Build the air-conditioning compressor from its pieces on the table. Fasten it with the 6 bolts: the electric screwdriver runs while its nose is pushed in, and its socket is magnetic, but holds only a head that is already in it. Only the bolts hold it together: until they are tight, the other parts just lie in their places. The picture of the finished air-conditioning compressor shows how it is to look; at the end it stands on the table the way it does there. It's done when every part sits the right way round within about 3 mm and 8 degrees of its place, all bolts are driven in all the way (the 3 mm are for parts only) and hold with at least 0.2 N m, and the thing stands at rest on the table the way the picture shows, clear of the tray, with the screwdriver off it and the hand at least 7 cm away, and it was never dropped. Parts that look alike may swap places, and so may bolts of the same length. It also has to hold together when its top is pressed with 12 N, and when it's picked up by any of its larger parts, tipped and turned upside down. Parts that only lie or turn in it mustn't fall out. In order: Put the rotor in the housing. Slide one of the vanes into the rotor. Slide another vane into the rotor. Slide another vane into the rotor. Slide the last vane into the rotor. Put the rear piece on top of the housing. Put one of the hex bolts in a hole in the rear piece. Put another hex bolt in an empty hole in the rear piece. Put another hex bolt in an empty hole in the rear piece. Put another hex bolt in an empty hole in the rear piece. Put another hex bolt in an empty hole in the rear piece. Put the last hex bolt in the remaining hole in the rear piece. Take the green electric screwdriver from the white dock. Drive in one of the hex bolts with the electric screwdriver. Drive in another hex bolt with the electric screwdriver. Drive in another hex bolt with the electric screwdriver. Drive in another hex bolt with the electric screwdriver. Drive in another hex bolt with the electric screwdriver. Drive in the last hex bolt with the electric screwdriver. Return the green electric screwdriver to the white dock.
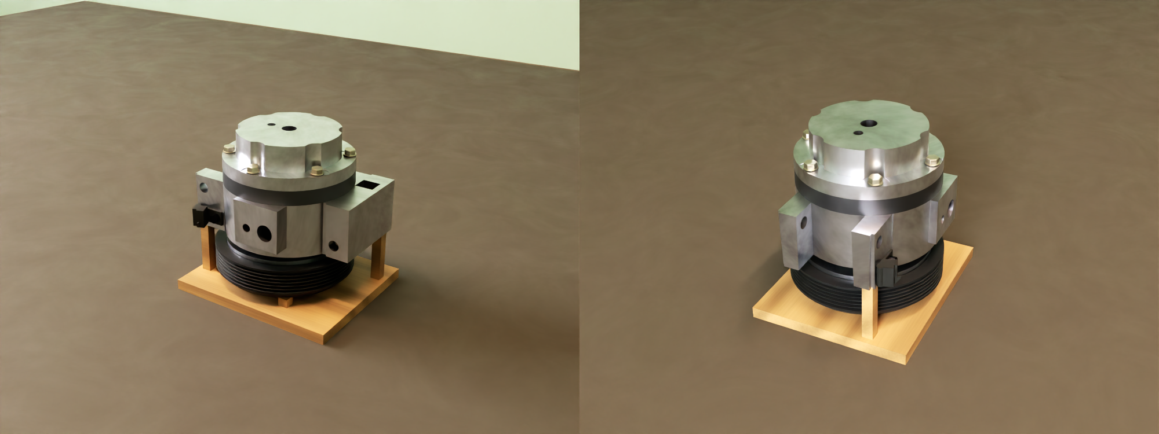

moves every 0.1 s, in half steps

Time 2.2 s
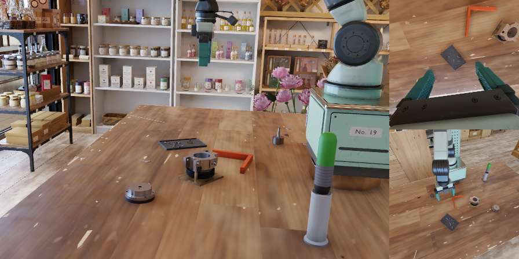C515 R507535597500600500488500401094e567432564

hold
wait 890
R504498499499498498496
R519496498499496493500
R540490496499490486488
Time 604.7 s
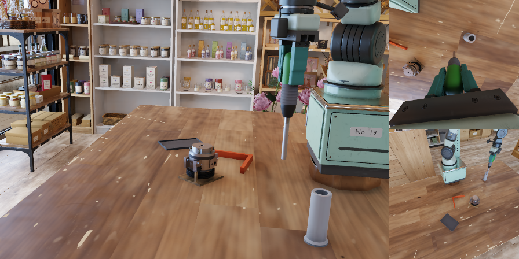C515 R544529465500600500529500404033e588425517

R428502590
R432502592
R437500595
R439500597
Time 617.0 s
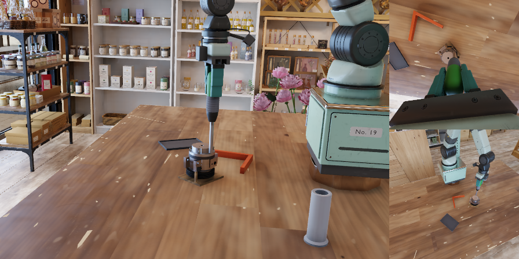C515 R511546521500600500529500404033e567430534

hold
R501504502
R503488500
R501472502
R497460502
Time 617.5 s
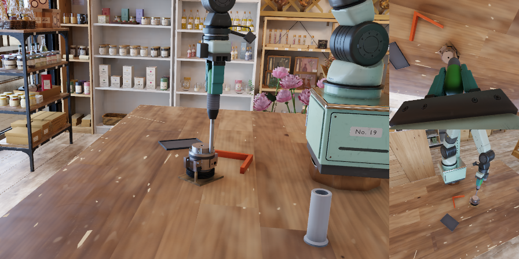C515 R511544521500600500529500404033e569429534

R486460511
R468476528
R457492542
R453498544
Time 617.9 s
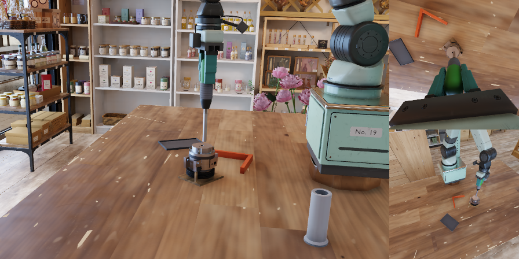C515 R505539526500600500529500404033e568429536

R460502537
R468508528
R482510516
R493504508
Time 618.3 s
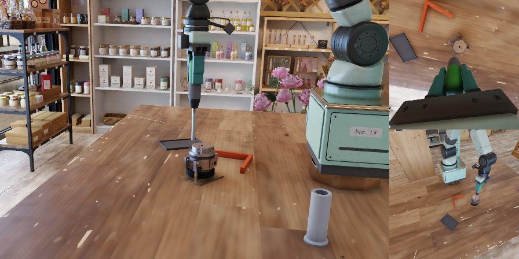C515 R499540532500600500529500404033e563432538

hold
hold
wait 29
R503500500
R503504500
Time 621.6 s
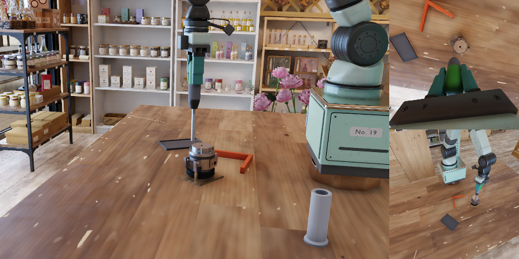C515 R499541532500600500529500404033e563432538

R502506499
R500508497
R500506497
R502504499
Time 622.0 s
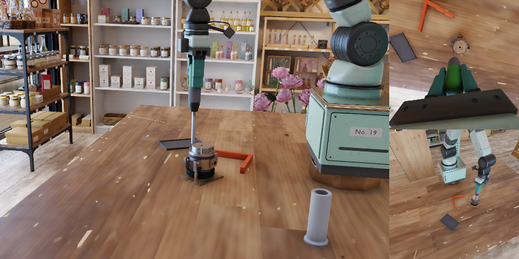C515 R499543532500600500529500404033e562432538

R503504500
R501504502
R498502501
R500498500
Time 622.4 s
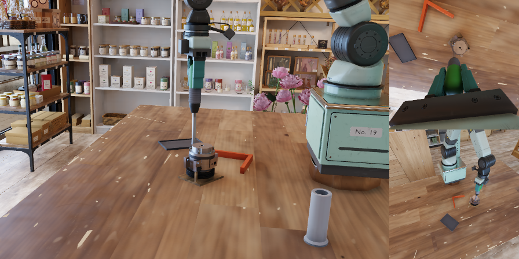C515 R499543532500600500529500404033e561432538

hold
hold
hold
hold
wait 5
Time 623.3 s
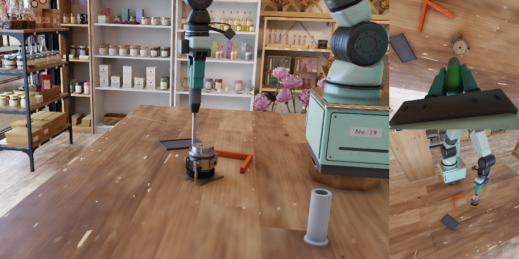C515 R499543532500600500529500404033e562432538

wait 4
R500504500
R500508500
R500512500
hold
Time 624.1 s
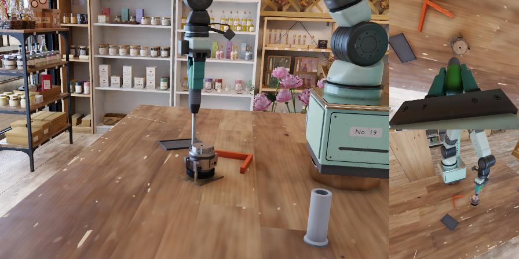C515 R499544532500600500529500404033e561433538

R500508500
R500508500
R500510500
hold
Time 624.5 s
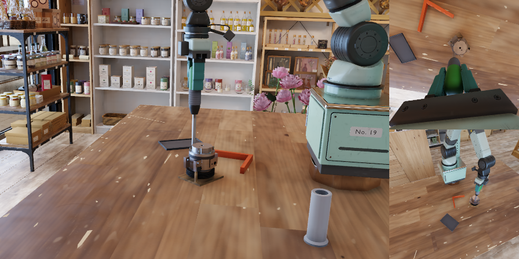C515 R499545532500600500529500404033e561433538

R500508500
R500510500
hold
hold
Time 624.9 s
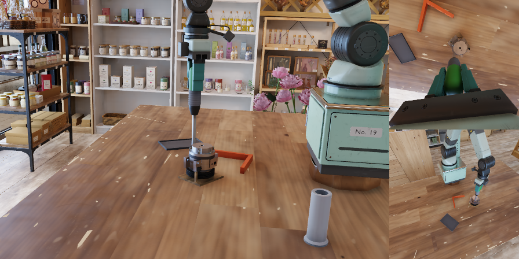C515 R499545532501600500529500404033e560433538

R500510500
hold
R501510502
R501512502
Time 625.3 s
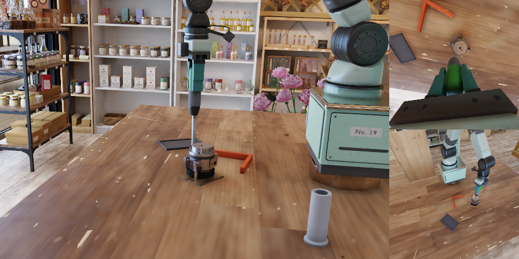C515 R499545532501600500529500404033e560433538

hold
hold
hold
hold
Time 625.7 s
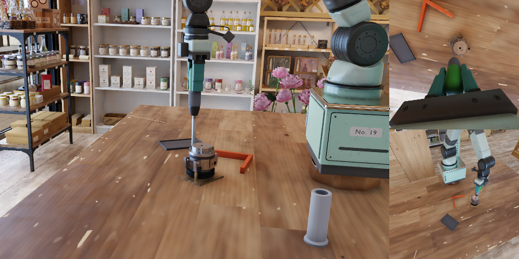C515 R499545532501600500529500404033e560433538

hold
hold
R502512499
hold
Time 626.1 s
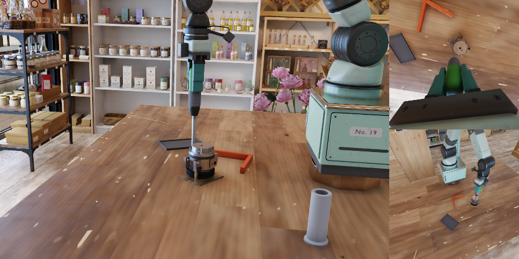C515 R499545532501600500529500404033e560433538

hold
R501510502
hold
hold
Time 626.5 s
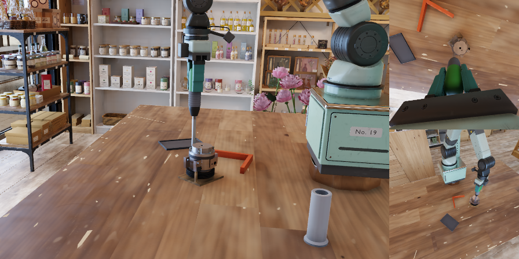C515 R499546532500600500529500404033e560433538

R500512500
hold
hold
hold
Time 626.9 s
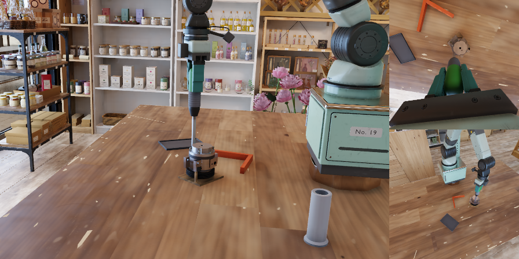C515 R499546532501600500529500404033e560433538

hold
hold
hold
hold
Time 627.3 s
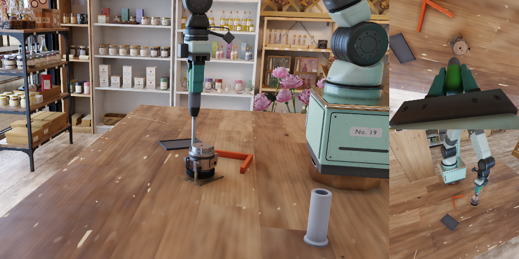C515 R499546532501600500529500404033e560434538

hold
R501512502
hold
hold
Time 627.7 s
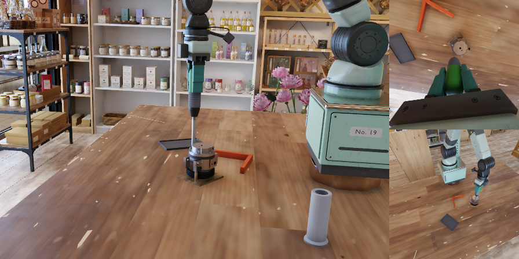C515 R499546532501600500529500404033e560434538

R502510499
hold
hold
R501510502
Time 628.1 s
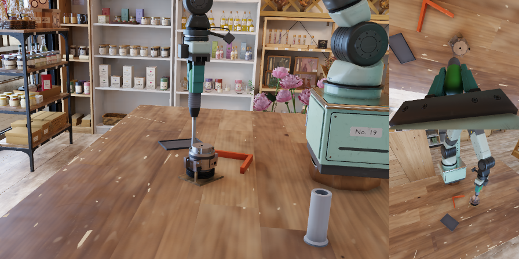C515 R499546532500600500529500404033e560434538

hold
R500512500
hold
hold
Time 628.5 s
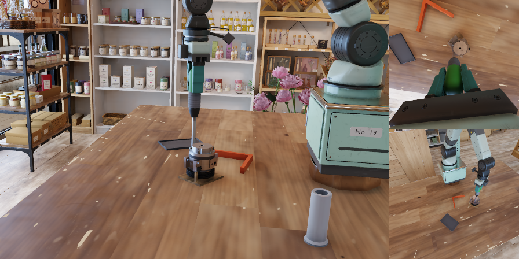C515 R499546532501600500529500404033e559434538

R501510502
hold
hold
hold
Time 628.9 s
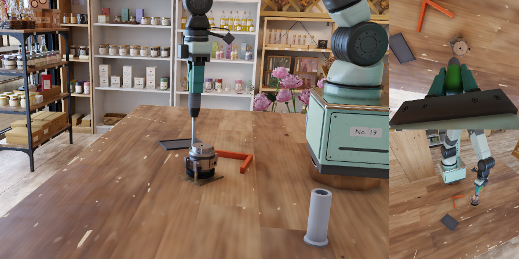C515 R499546532501600500529500404033e559434538

Re494504512
hold
hold
hold
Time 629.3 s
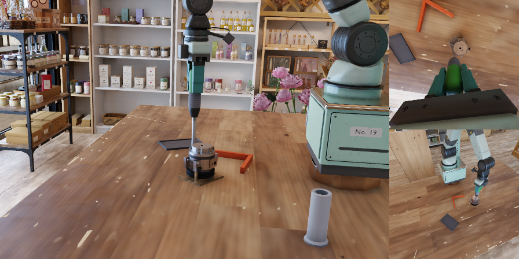C515 R499546532501600500529500404033e559434540

hold
R500504500
R500492500
R500478500
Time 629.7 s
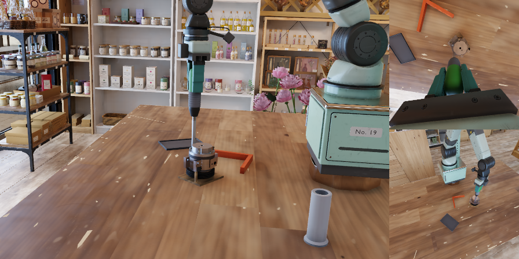C515 R499545532501600500529500404033e560433540

R500466500
R503460490
R509470470
R514488453
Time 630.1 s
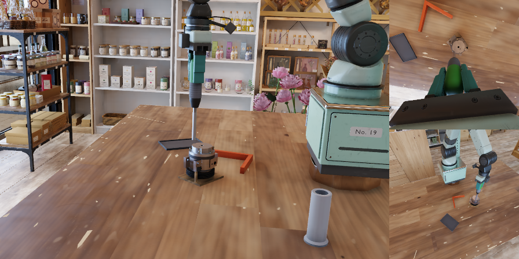C515 R500539530500600500529500404033e564431539

R518496445
R514500450
R508508465
R504512482
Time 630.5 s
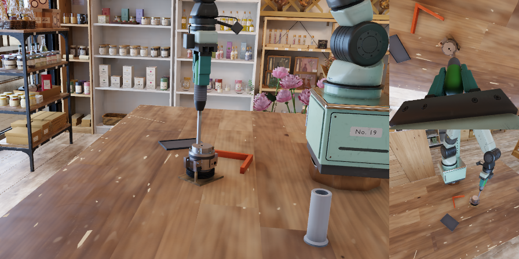C515 R502540520500600500529500404033e565431535

R502506493
hold
hold
R500498500
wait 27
R500500497
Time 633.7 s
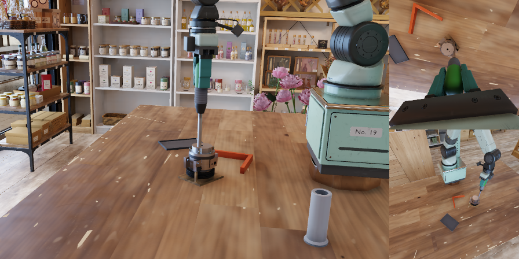C515 R503541519500600500529500404033e564431535

R502504496
R500506497
R500506500
R498504501
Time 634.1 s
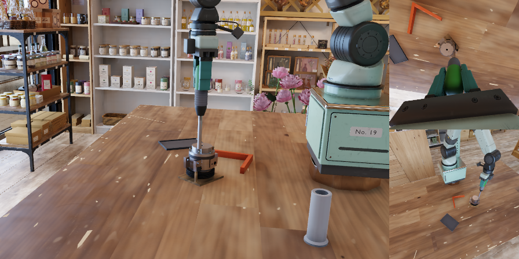C515 R503542518500600500529500404033e564431535

R498504501
R498502501
R500502500
R501502502
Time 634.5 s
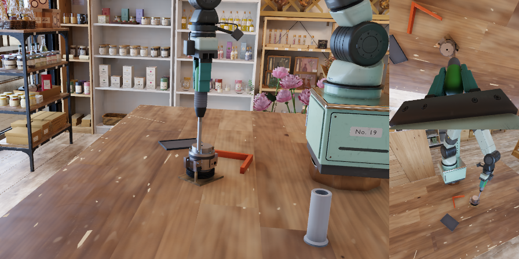C515 R503543519500600500529500404033e563432535

R502502499
R500498500
hold
hold
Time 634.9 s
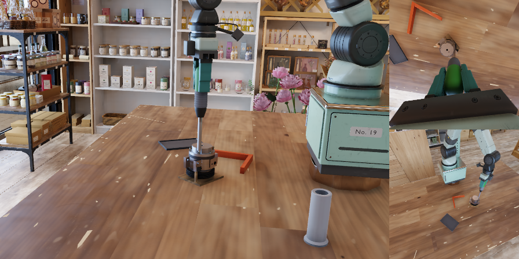C515 R503543519500600500529500404033e563432535

hold
hold
hold
hold
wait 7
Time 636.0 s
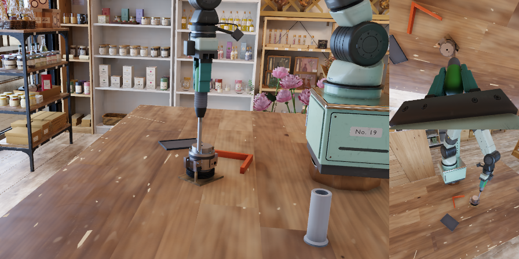C515 R503543519500600500529500404033e563432535

R502502499
R502508499
R503514500
hold
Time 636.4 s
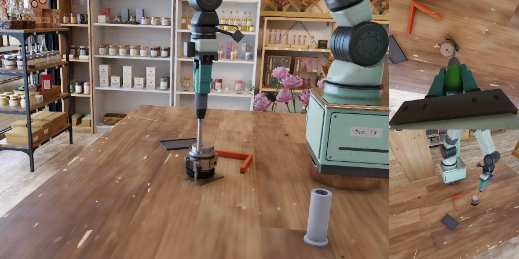C515 R503544519500600500529500404033e563432534

hold
hold
R500508500
R500510500
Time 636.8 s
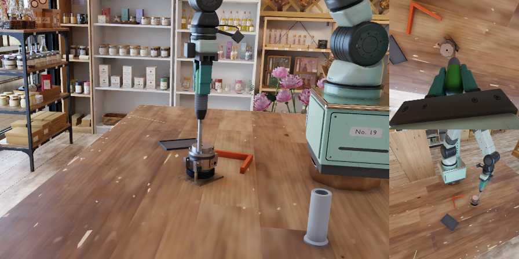C515 R503545518500600500529500404033e562432534

hold
R500508500
R501510502
hold
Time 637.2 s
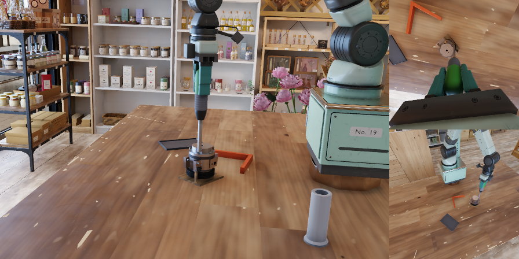C515 R503545518500600500529500404033e562432534

hold
hold
R502510499
hold
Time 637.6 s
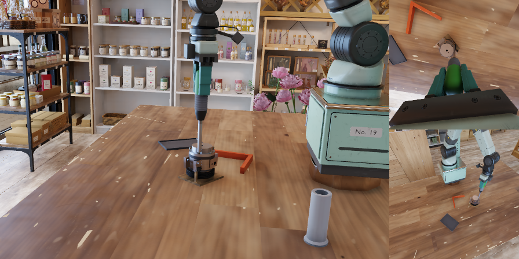C515 R503545518500600500529500404033e562432534

hold
R501510502
hold
hold
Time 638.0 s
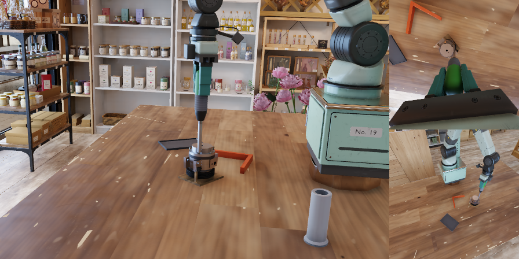C515 R503545519500600500529500404033e562432534

R500512500
hold
hold
R503510500
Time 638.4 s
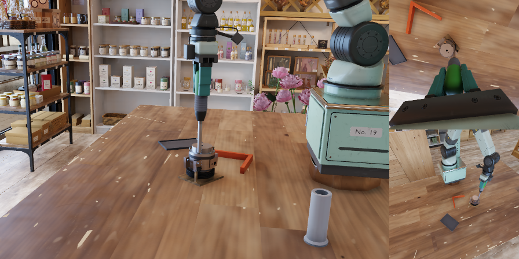C515 R503546518500600500529500404033e562433534

hold
hold
hold
R500510500
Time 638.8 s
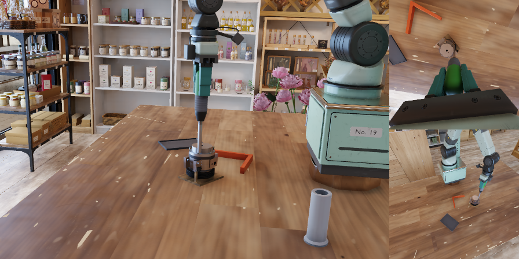C515 R503546518500600500529500404033e562432534

hold
hold
R501510502
hold
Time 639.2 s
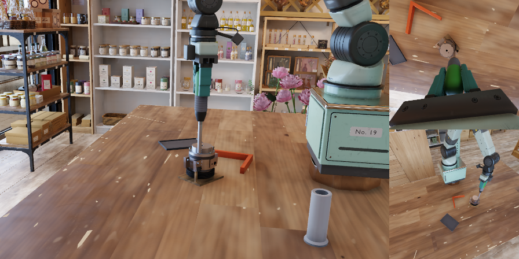C515 R503546519500600500529500404033e562433534

R501512502
hold
R502510499
hold
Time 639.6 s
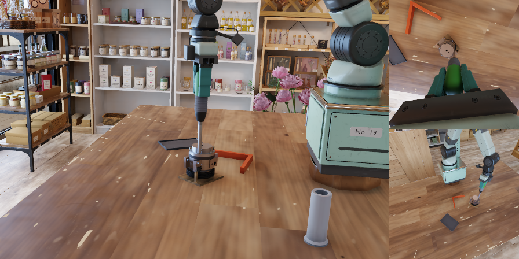C515 R503546518500600501529500404033e561433534

hold
R501510502
R501512502
hold
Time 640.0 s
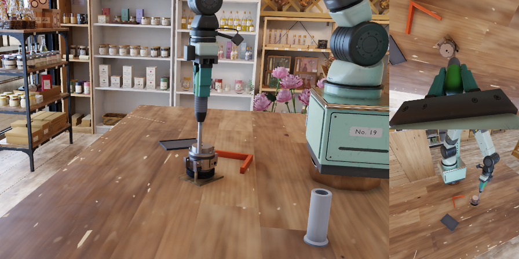C515 R503546519500600500529500404033e561433534

hold
hold
hold
hold
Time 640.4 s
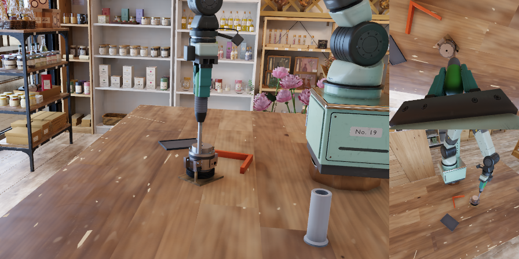C515 R503546519500600500529500404033e561433534

hold
hold
hold
hold
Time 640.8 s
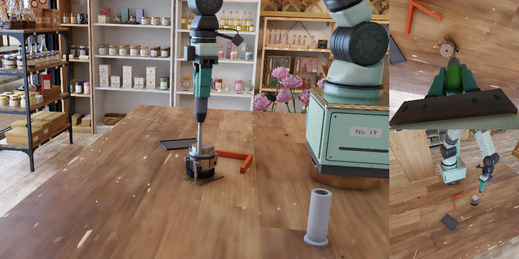C515 R503546519500600500530500405033e561433534

hold
hold
hold
hold
